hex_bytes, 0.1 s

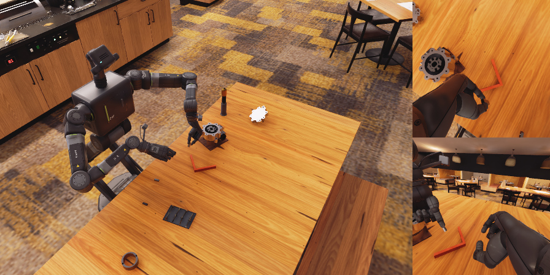R -211 1194 1177, 48 79 37, 82 -27 -50, 10, tips 17 29 106, 18 65 108, 7 44 74, -10 40 66, -21 39 60. L -111 1218 1290, -46 76 -45, -72 -62 -31, 0, tips 15 -35 124, 16 -57 126, 7 -44 64, -10 -42 57, -21 -41 52. Base. Camera 1383, -1 67 74, 100 2 0

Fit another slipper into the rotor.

7FB7EC7C885D7EC735E588008008008008008008008008008008008008008008007A179B7A288B7A1880FF2800800800800800800800800800800800800800800800800800800
